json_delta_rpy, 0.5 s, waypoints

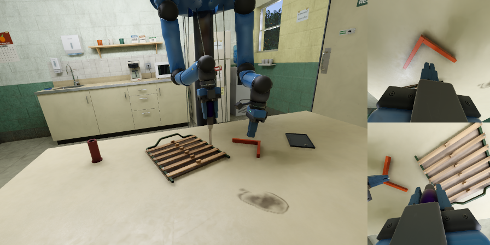R 474 -40 170, 18 3 -98, 18 -98 0, 39. L 489 140 73, 1 -15 -99, 100 1 1, 2. Base. Camera 1224 -130 412, -94 -4 -33, -2 100 -8

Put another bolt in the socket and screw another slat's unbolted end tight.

{"right": {"position": {"x": 0.2, "y": 0.0, "z": 1.8}, "rotation": {"roll": 0.4, "pitch": 0.0, "yaw": -0.1}, "grip": 0.32}, "left": {"position": {"x": 0.6, "y": 0.1, "z": -0.5}, "rotation": {"roll": 0.0, "pitch": 0.3, "yaw": 0.3}, "grip": 0.00}, "base": {"forward": -0.2, "left": -0.3, "turn_left": 0.0}}
